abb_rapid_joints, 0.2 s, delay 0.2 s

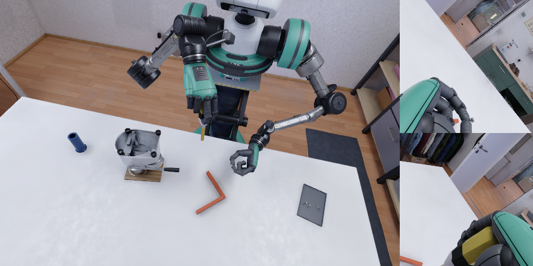R joints 82 24 -36 105 54 -101 24, 530 -54 409, 16 4 -99, 85 50 16, 26, tips 16 23 124, 24 65 125, 7 65 125, -10 44 56, -22 42 51. L joints 31 52 -55 121 -27 -34 173, 528 59 158, 49 -87 -9, -85 -50 18, 0, tips 18 -40 106, 19 -53 108, 7 -45 63, -10 -43 56, -22 -42 51. Torso joints 231. Base. Camera 925 -1 851, -60 -9 -80, -22 97 5
T_ROB_R: MoveAbsJ [82.5,23.5,-35.5,104.6,54.4,-100.9,24.0], vmax, fine, tool0;
T_ROB_R: g_MoveTo 26.5;
T_ROB_R: Set_thumb [15.6,23.4,124.2];
T_ROB_R: Set_index [24.3,65.3,125.4];
T_ROB_R: Set_middle [7.0,64.5,125.4];
T_ROB_R: Set_ring [-9.8,43.6,55.6];
T_ROB_R: Set_little [-21.6,41.8,50.5];
T_ROB_L: MoveAbsJ [30.7,52.0,-54.9,120.5,-27.2,-34.3,173.0], vmax, fine, tool0;
T_ROB_L: g_MoveTo 0.0;
T_ROB_L: Set_thumb [17.6,-40.5,105.7];
T_ROB_L: Set_index [19.0,-52.6,107.7];
T_ROB_L: Set_middle [6.8,-44.7,62.8];
T_ROB_L: Set_ring [-10.0,-43.1,55.7];
T_ROB_L: Set_little [-21.7,-41.6,50.9];
Set_torso [231.2];
Set_base [0.0,0.0,0.0];

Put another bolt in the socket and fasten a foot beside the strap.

T_ROB_R: MoveAbsJ [82.7,20.9,-37.6,105.6,52.3,-100.9,27.0], vmax, fine, tool0;
T_ROB_R: g_MoveTo 11.5;
T_ROB_R: Set_thumb [18.4,51.5,115.1];
T_ROB_R: Set_index [20.7,49.4,120.4];
T_ROB_R: Set_middle [5.9,52.9,120.6];
T_ROB_R: Set_ring [-9.8,43.7,55.5];
T_ROB_R: Set_little [-21.3,41.8,50.5];
T_ROB_L: MoveAbsJ [16.8,31.4,-38.9,111.2,-46.0,-11.3,170.7], vmax, fine, tool0;
T_ROB_L: Set_thumb [18.5,-46.2,102.7];
T_ROB_L: Set_index [20.0,-47.6,105.7];
T_ROB_L: Set_middle [6.8,-44.4,63.4];
T_ROB_L: Set_ring [-9.9,-42.7,55.9];
T_ROB_L: Set_little [-20.9,-40.7,51.7];
